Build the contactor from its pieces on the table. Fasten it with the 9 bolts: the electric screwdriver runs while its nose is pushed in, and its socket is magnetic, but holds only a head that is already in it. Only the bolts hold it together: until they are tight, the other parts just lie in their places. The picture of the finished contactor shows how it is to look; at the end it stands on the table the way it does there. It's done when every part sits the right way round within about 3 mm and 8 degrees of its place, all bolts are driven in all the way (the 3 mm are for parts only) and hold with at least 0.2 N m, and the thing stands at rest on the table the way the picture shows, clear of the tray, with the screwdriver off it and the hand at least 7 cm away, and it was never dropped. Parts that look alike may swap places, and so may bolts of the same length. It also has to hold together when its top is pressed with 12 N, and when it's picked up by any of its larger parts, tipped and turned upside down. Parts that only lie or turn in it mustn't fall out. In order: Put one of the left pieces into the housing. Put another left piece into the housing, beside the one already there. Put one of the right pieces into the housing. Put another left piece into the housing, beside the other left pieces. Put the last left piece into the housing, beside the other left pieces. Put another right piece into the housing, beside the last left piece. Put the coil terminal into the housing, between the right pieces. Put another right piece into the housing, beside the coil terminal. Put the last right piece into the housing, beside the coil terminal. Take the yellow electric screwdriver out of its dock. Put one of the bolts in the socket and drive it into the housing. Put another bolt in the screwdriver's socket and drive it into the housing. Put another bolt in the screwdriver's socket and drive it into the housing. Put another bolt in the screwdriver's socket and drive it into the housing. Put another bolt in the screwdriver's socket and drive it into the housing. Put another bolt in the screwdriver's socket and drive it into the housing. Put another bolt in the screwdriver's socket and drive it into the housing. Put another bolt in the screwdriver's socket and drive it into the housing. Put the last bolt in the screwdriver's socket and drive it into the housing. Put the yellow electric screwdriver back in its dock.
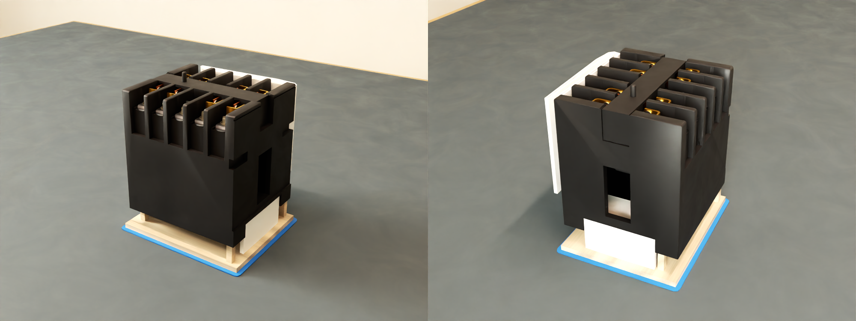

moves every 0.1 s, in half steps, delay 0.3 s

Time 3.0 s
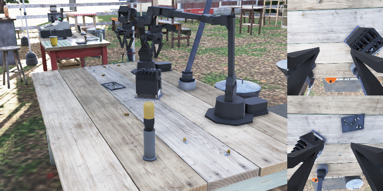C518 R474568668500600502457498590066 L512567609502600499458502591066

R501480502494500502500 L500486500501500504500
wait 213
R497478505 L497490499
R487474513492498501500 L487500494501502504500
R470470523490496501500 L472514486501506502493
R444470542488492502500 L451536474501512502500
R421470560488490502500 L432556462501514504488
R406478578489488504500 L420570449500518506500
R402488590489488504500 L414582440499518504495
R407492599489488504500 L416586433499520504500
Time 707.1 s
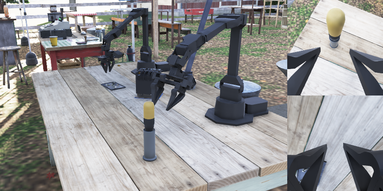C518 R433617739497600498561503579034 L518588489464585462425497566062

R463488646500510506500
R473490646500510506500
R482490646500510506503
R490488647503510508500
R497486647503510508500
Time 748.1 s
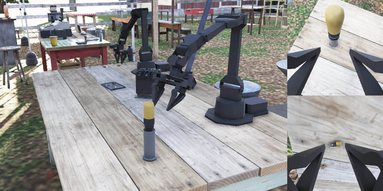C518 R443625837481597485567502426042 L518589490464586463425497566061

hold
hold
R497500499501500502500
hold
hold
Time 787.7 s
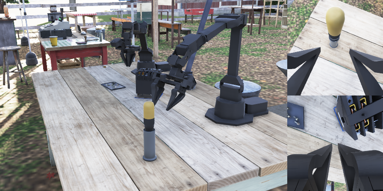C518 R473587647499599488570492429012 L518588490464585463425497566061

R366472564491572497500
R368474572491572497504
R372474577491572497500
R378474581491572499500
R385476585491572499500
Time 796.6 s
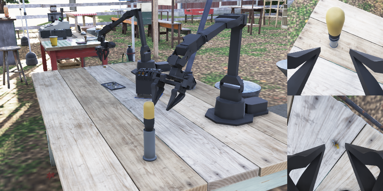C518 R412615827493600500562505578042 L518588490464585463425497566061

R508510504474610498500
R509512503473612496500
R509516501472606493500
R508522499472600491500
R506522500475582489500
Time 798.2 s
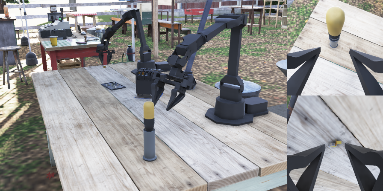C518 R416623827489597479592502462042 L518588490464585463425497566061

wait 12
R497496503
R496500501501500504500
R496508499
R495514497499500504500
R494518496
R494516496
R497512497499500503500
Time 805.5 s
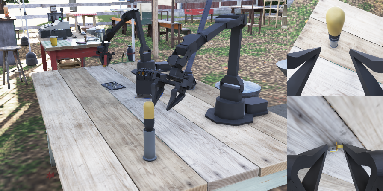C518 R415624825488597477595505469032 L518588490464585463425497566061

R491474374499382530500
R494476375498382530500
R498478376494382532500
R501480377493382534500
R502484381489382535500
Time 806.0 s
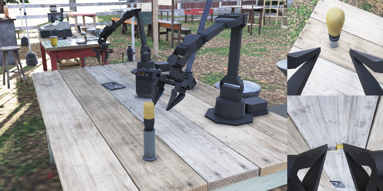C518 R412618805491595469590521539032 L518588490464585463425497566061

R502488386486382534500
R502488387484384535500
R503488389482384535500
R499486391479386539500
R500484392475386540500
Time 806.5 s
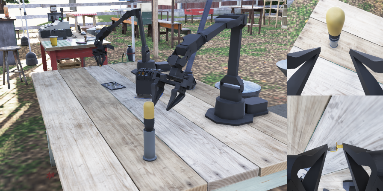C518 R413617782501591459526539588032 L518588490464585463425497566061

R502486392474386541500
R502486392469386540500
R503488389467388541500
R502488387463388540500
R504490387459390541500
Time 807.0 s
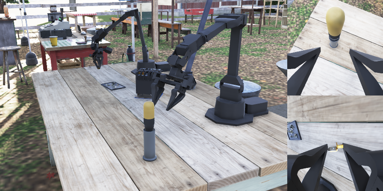C518 R416617761516586452446548569032 L518588490464585463425497566061

R506490386456390540500
R510494385452392539500
R516496385449394536500
R521506387448398532500
R527518394448402526500
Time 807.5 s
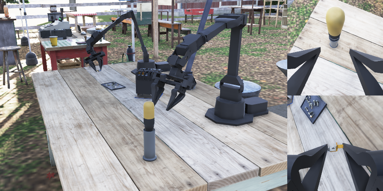C518 R418617740533580449407536496032 L518588490464585463425497566061

R529526410454418520500
R525526430462438513500
R514516455475462508500
R502504474485480505500
hold
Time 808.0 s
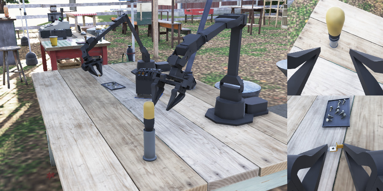C518 R425622721554570453429508430032 L518588490464585463425497566061

hold
R493488492
hold
hold
hold
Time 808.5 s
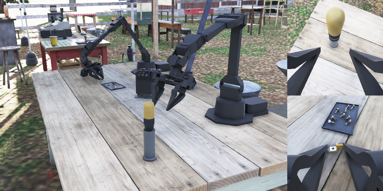C518 R427624718558568455438501422032 L518588490464585463425497566061

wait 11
R494490494
R494496494497500503500
R494502496
R495510497499502503500
R496512499499502503508
R496510501
R496504501498502501514
R496500501498502501510
hold
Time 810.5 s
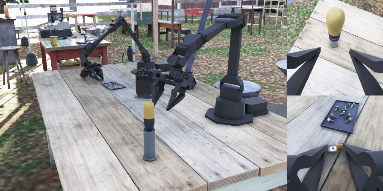C518 R426627718558568455438501422032 L518588490464585463425497566061

hold
hold
hold
hold
hold
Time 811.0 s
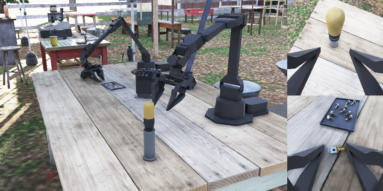C518 R426628718558568455437501422046 L518588490464585463425497566061

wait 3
R497494499498500501505
hold
R497492499498500501497
hold
R496492499
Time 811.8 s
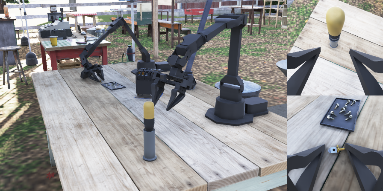C518 R426628718558568455437501422047 L518588490464585463425497566061

hold
hold
R496492499
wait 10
R491484499497500503500
R485468501497502505500
R479450501500502506503
R477434499507504508503
R475420496522510508491
R480418492542520505500
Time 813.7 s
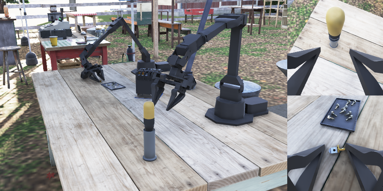C518 R427628718559567455438502422044 L518588490464585463425497566061

R487422487560532503484
R492432484573540503500
R494448483580548505492
R492468484585556507500
R492482484587560513493
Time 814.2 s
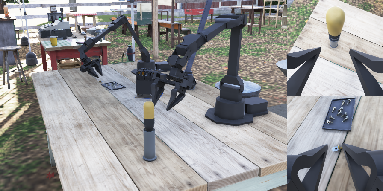C518 R424619719555576467428524435028 L518588490464585463425497566061

R490486482585564520500
R487492481582566525500
R485498482580570532500
R483506480575570536500
R483514482570568540500
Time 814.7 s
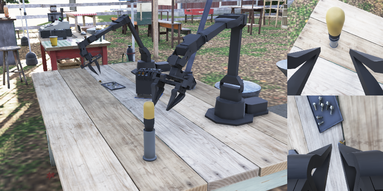C518 R425616717545589497411545494013 L518588490464585463425497566061

R485520482560558539503
R487520485547544533500
R489514487532528525496
hold
hold
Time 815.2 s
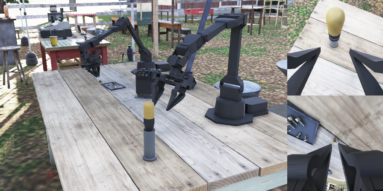C518 R423621714530591527416512554016 L518588490464585463425497566061

hold
hold
hold
hold
hold
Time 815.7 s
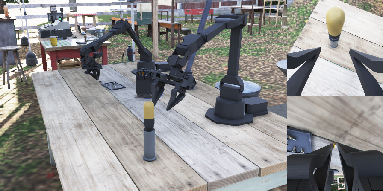C518 R422624714526590535421500561011 L518588490464585463425497566061

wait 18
R498492494497496503500
R503498497499492503500
R506504498499488503500
R508506499499486503500
R506502498497488503500
R502496499495492504500
hold
R497484499494498506500
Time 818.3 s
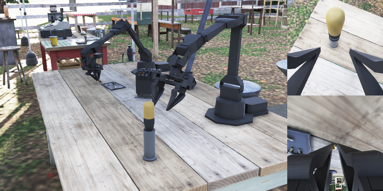C518 R423626714524590536418499557011 L518588490464585463425497566061

hold
hold
hold
hold
R494474494
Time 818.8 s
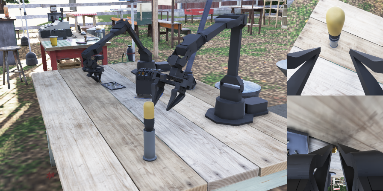C518 R424628715524590536417500556011 L518588490464585463425497566061

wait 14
R494474494496498506489
hold
hold
hold
hold
hold
hold
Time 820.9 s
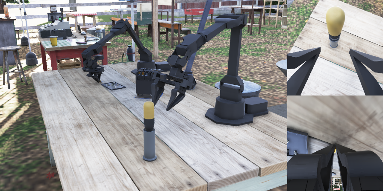C518 R424628715524590536417500556002 L518588490464585463425497566061

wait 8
R494464489494498506500
R492452484492496507500
R494432468487486506500
R495416449480472504500
R509416419475448500500
R524424395471426495500
R538430373468406492500
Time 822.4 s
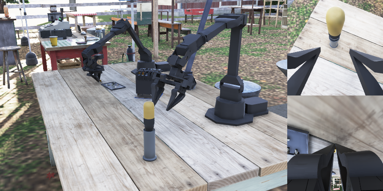C518 R424626714523591536415500553002 L518588490464585463425497566061

R548430361465396491500
R558434360467392490500
R565436366470392491500
R571436373472392493500
R575432380472394493500
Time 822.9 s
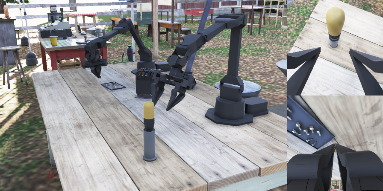C518 R430615695512595529401513499002 L518588490464585463425497566061

R582432386475394494500
R591430393475394494500
R599428399475394496500
R607426403476394498500
R611426410478396499500
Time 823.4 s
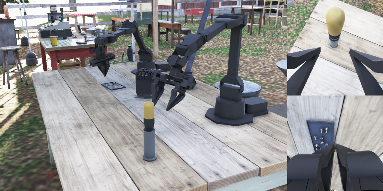C518 R444606672502598518430514430002 L518588490464585463425497566061

R614426417478396499500
R616426425479396501500
R619426433477396501500
R623426439478398503500
R629426446478398503500
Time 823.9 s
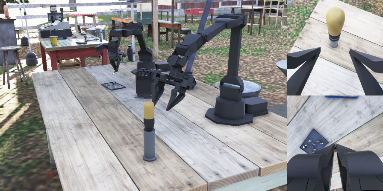C518 R465595655497600505496505400002 L518588490464585463425497566061

R634432453480398504500
R636440460480398504500
R634456465483400506500
R629472469487406504500
R606488477491424505500
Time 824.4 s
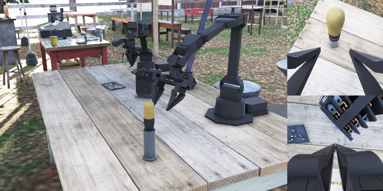C518 R488585645497600492562495422002 L518589490464585463425497566061

R580500486495446504500
R546498493496468501500
hold
R507478496
hold
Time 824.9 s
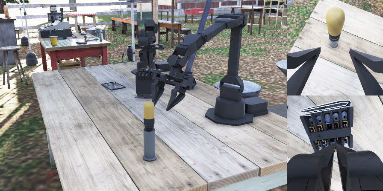C518 R510586641500599488594496467002 L518589490464585463425497566061

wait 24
R500474500494498500500
R498462501489498499500
R496460499485498501500
R494460500484498501500
R494460500
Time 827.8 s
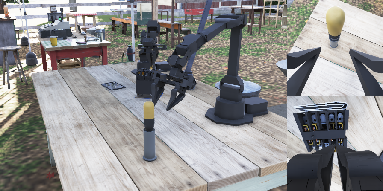C518 R511587640501599488595496471002 L518589490464585463425497566061

R494476502485500501500
R497488503
R497486505
R499482504491502499500
R499474504
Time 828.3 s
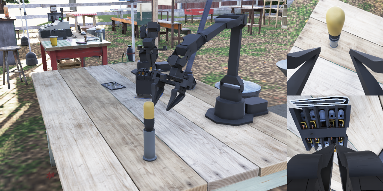C518 R511589640500599484596495471002 L518589490464585463425497566061

R501466502
hold
R500456500
hold
hold
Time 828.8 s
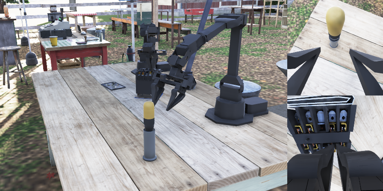C518 R511593640500599485596495471002 L518589490464585463425497566061

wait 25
R500456500491500499514
R500456500491500499507
hold
hold
hold
hold
